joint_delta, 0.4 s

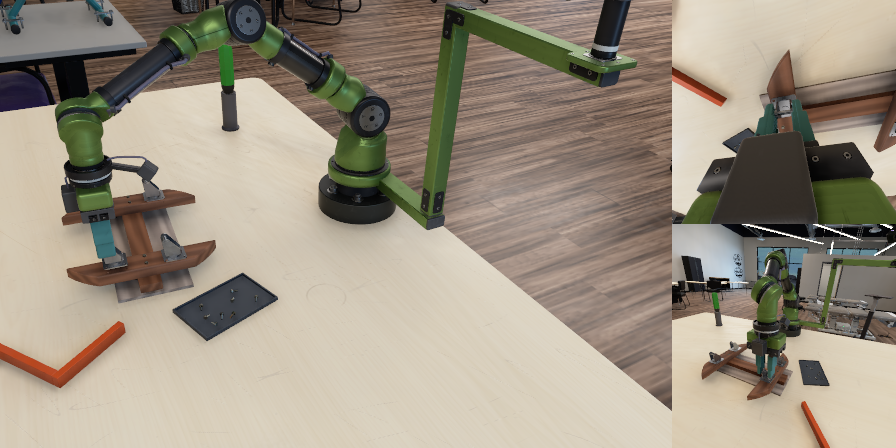R joints 6 47 23 70 -40 78 1, 528 64 88, 0 1 -100, -10 -100 -1, 24. Camera 602 977 674, -42 -74 -54, -88 47 3

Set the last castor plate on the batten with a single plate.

R495501497506499491515476
